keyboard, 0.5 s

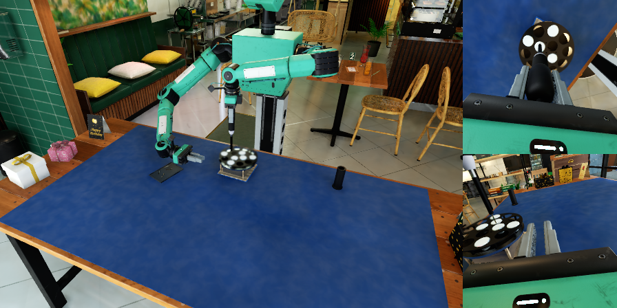R -148 788 1160, 92 2 -40, -40 0 -92, 14. L -1 608 1227, -1 100 0, 15 0 99, 35. Base. Camera 915, 0 55 84, 100 0 0

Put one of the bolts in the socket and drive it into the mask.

L> d31 f11 w19 x35
